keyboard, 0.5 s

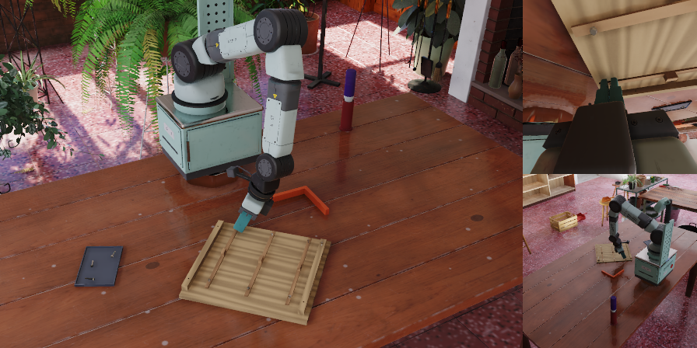R -40 1035 1374, -39 92 11, -27 0 -96, 6. Camera 1068, 1 54 84, 100 -2 0

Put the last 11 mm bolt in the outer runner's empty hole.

> d1 q1 j1 x6
